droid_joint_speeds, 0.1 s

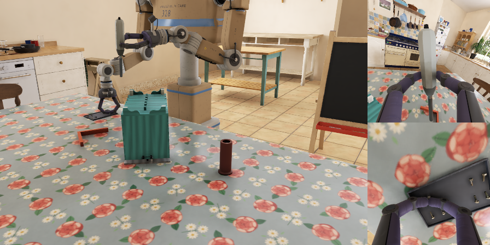R joints 5 -2 -1 78 12 -82 20, 335 -282 1, 0 0 -100, 86 -51 0, 0, tips 0 -8 129, 0 6 130. L joints 8 5 -24 117 0 -37 117, 521 96 402, 92 -38 -8, -33 -88 33, 23, tips 0 20 145, 0 -19 146. Torso joints 636. Base. Camera 1268 1015 494, -72 -61 -33, -64 77 -1

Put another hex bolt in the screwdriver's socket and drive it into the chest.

[-0.03, 0.02, -0.04, 0.16, 0.02, -0.12, 0.01, 1.00, 0.000, 0.000, 0.000, 0.000, 0.000, 0.000, 0.00, 0.00, 0.00, 0.00, 0.00, 0.00, 0.00, 0.93, 0.000, 0.000, 0.000, 0.000, 0.000, 0.000, 0.000, 0.000, 0.000, 0.00]
